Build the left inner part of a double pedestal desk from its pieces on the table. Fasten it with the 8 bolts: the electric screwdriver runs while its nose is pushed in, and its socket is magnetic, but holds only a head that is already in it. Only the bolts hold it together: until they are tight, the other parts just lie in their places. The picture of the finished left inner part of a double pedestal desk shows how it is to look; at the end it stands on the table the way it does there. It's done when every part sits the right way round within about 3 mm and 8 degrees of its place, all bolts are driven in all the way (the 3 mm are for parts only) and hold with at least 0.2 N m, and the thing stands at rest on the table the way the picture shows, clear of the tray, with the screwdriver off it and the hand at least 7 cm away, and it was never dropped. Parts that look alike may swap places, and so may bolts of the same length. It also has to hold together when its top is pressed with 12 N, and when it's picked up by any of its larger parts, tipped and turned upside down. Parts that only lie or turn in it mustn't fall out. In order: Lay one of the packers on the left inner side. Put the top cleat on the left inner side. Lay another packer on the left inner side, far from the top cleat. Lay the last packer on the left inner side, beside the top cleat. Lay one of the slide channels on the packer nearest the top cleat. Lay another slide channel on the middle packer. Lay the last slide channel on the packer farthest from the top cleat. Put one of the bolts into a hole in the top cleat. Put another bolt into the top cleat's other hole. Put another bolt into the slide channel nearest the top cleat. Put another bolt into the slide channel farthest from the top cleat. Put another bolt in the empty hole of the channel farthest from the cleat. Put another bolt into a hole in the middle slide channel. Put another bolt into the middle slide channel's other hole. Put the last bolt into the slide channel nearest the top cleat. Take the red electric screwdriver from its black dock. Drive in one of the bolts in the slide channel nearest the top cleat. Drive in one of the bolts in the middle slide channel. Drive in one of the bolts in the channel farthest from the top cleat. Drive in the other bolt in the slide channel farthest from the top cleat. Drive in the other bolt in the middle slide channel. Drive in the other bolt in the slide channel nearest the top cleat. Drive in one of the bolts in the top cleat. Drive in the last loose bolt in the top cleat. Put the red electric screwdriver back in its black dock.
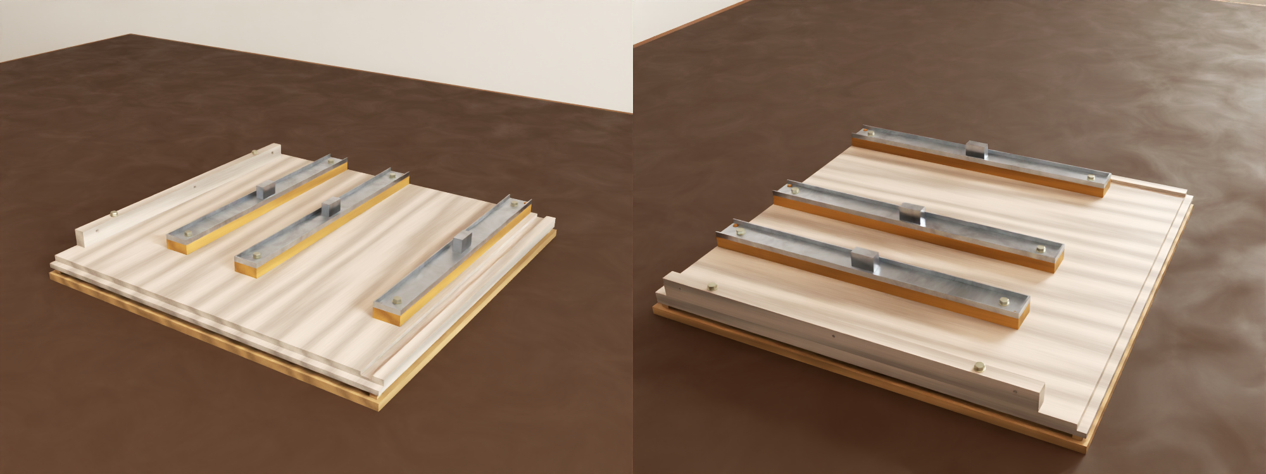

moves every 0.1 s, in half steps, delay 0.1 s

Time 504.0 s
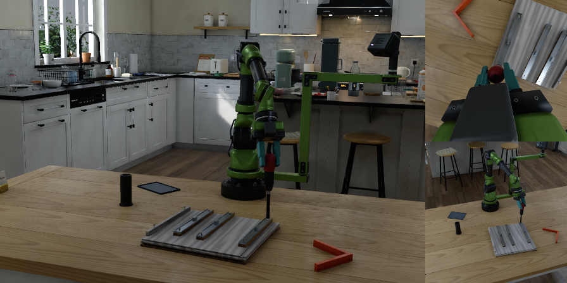C511 R542594659506591458401501487034e530512754

hold
hold
hold
hold
hold
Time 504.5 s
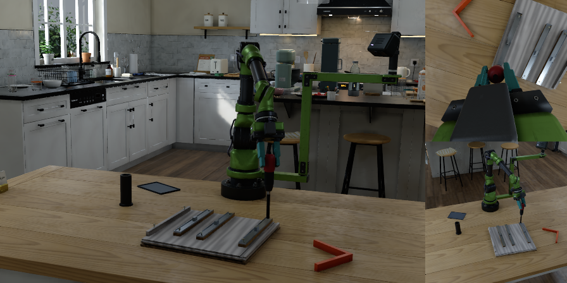C511 R542594659506591458401501487034e530512754

hold
hold
hold
hold
hold
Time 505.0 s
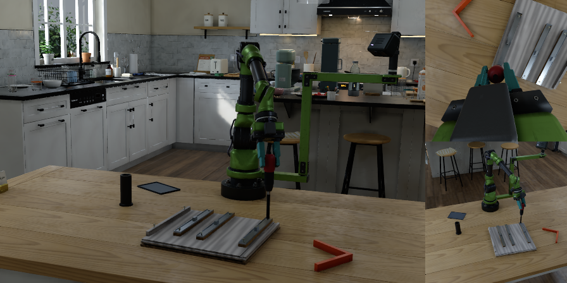C511 R542594659506591458401501487034e530512754

hold
hold
R500508500
R500510500
hold
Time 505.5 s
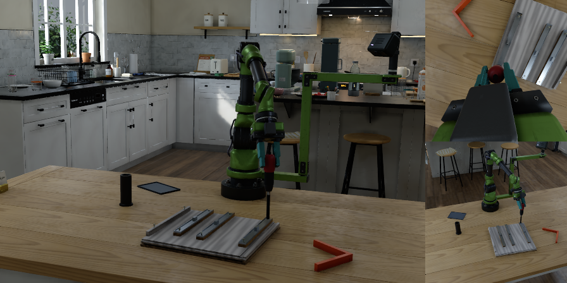C511 R542594659506591458401501487034e530512754

R500510500
hold
hold
hold
R500510500
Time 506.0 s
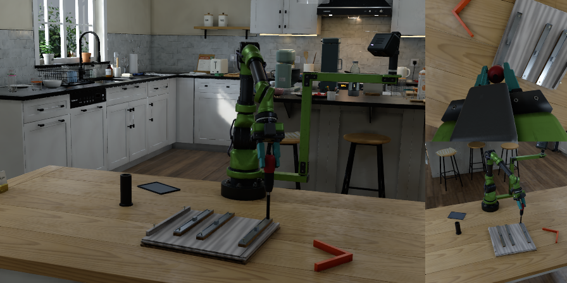C511 R542595659506591458401501487034e530512754

hold
hold
hold
hold
hold
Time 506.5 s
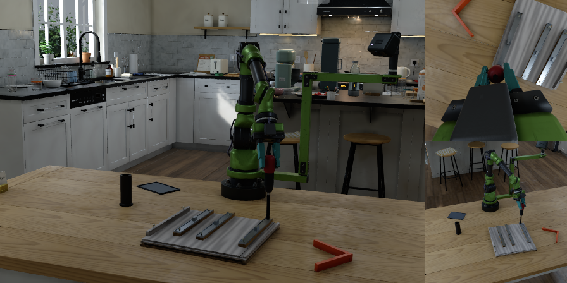C511 R542595659506591458401501487034e530512754

R500510500
hold
hold
hold
hold
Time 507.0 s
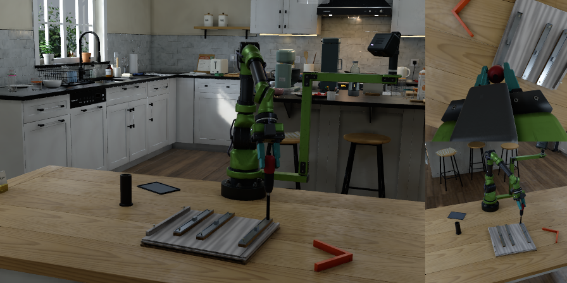C511 R542595659506591458401501487034e530512754

hold
R500510500
hold
R500510500
hold
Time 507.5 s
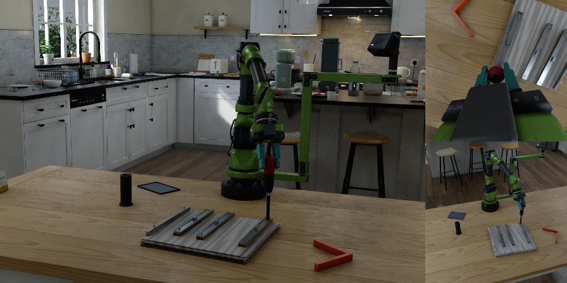C511 R542595659506591458401501487034e530512753

hold
R498512501
hold
hold
R500510500
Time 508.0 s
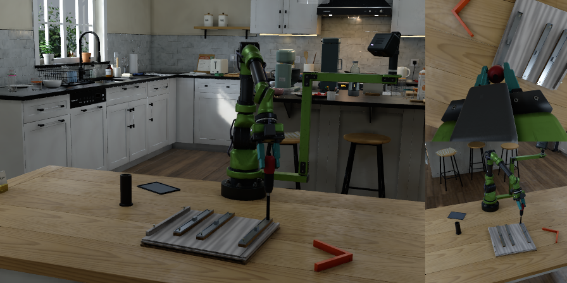C511 R542595659507591458401501487034e530512754

hold
hold
hold
hold
hold
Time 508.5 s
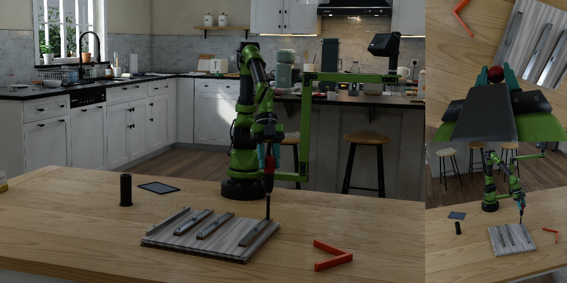C511 R542595659506591458401501487034e530512754

R500502500
R500494500
R500488500
R500484500
R500482500
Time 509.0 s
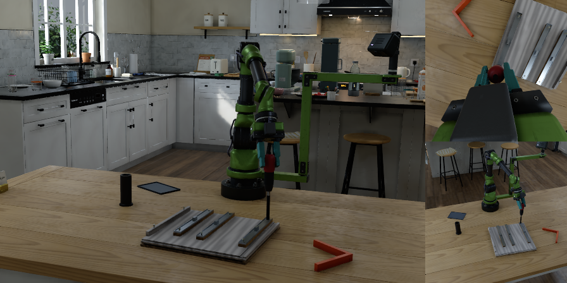C511 R542594659506591458401501487034e530512754

hold
hold
R500498500
hold
hold
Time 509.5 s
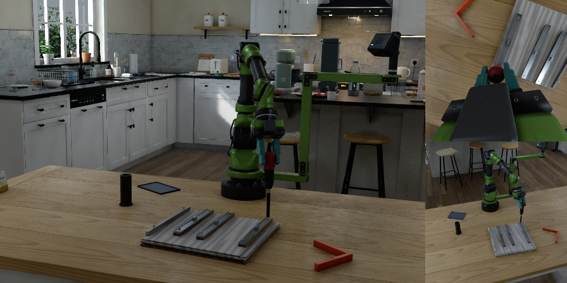C511 R542592659507591458401501487034e530512755

hold
R500494500
R499488498
R496482491
R492478482500502500500
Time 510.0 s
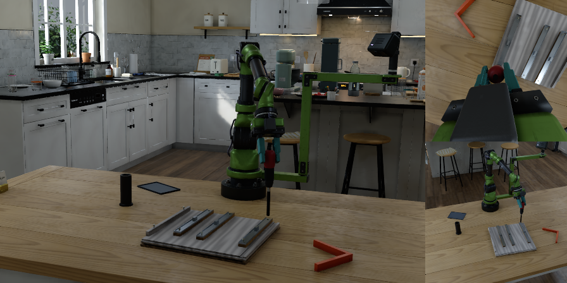C511 R542591658507591458401501487034e530512755

R485474467500504500500
R479472450498506501500
R472476436498508501500
R466480423500508500500
R464486418500510500500
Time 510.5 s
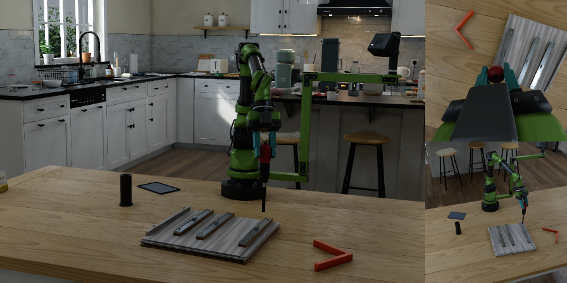C511 R535584643504591458400501493034e529513743

R463490416498510501500
R463492416498510501500
R464494418498510501500
R467498425498508501500
R471502432497508499500
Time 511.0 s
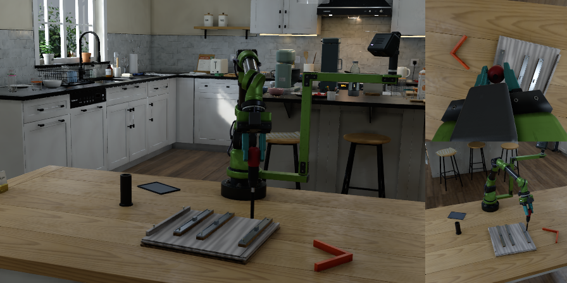C511 R526582623500591458400500501034e527518726

R475506446498506501500
R481508460498504501500
R489506476
R495504489500502500500
hold
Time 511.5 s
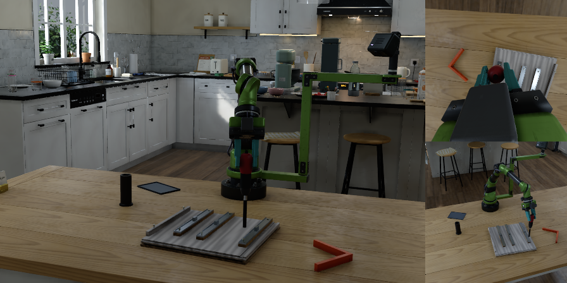C511 R521585611498590457400500506034e525525713

hold
R500498500
hold
hold
R500498500
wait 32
R500500500
R497512499
R496526497
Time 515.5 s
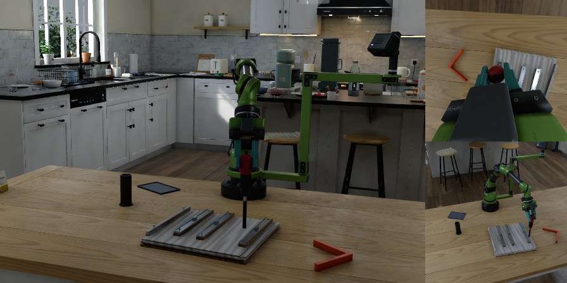C511 R521586611498590457400500506034e525525713

R497528499
R497522499
R499516498
R500512500
R500508500
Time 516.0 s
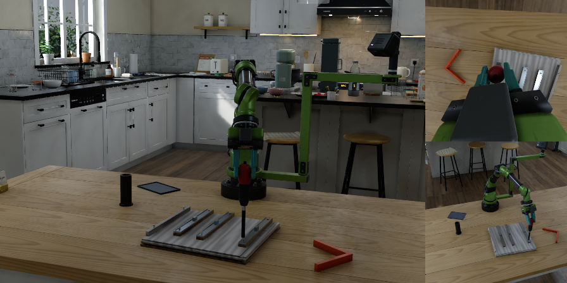C511 R520592610498591458400500506034e524526711

R500506500
R500504500
R498504501
hold
R499506503
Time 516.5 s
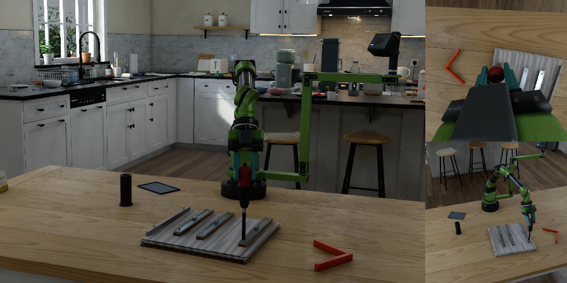C511 R520593610498590457400501506034e524526711

hold
R498508501
hold
R498508501
hold
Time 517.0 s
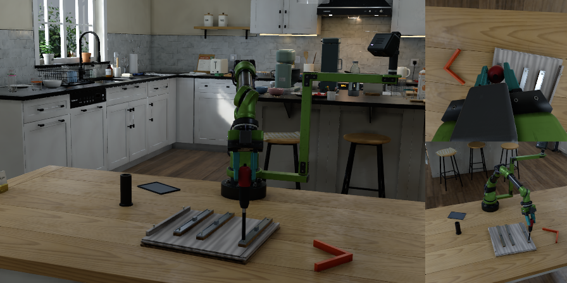C511 R520593610498590457400501506034e524526712

R499510503
hold
hold
R498508501
hold
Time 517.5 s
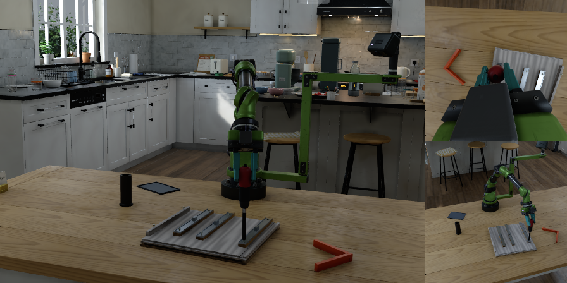C511 R520593610498590457400501506034e524526712

hold
hold
hold
hold
R498510501
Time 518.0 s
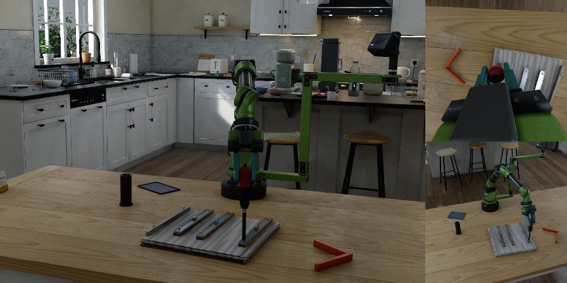C511 R520593610498590457400501506034e524526712

hold
R500512500
hold
R499512498
hold
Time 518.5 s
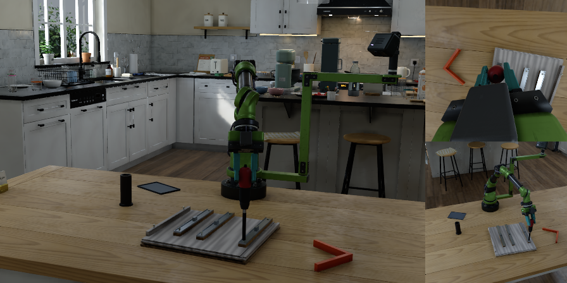C511 R521594610498590457400501506034e524526711

hold
R502510499
R502512499
hold
hold
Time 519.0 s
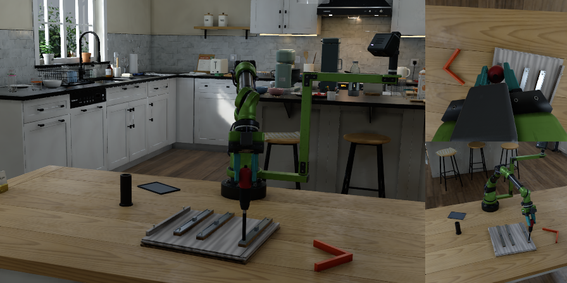C511 R521594610498591458400500506034e525527711

hold
hold
R500512500
hold
hold
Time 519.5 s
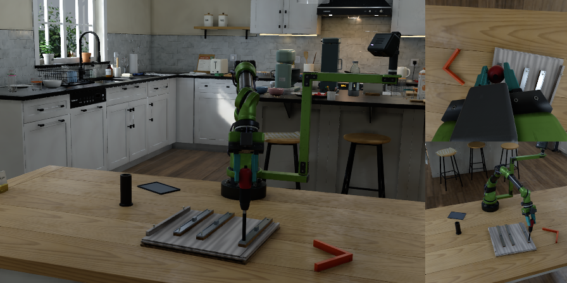C511 R521594610498590457400500506034e525527711

hold
hold
hold
hold
hold
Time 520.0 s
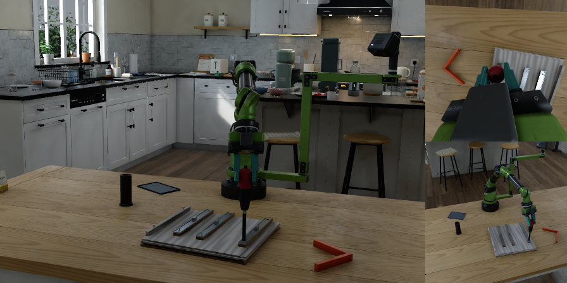C511 R521594610498590457400500506034e524527711

hold
R500512500
R500514500
hold
hold
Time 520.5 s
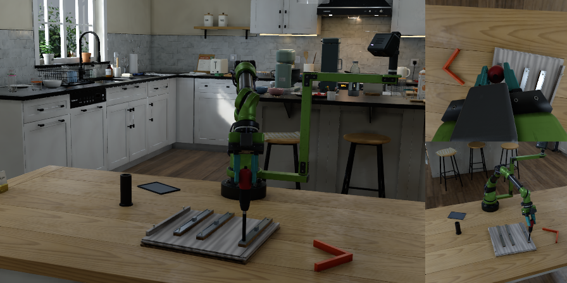C511 R521595610498590457400500506034e524527711

R500514500
hold
R500514500
R500516500
hold
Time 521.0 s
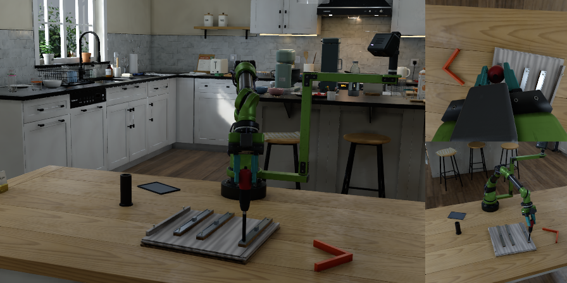C511 R521595610498590457400500506034e524527711

hold
hold
R499516498
hold
R500516500
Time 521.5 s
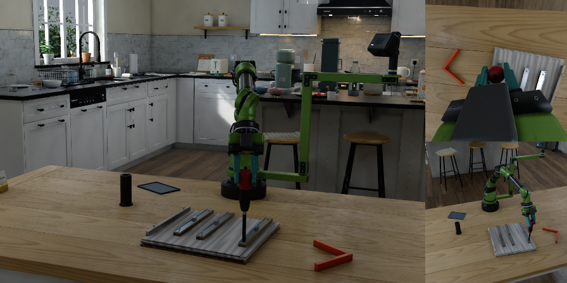C511 R521595610498591458400500506034e524527711

hold
hold
hold
hold
hold
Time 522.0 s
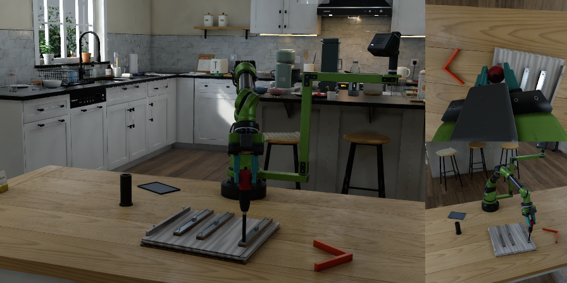C511 R521595610498590457400500506034e524527711

R500516500
hold
hold
hold
hold
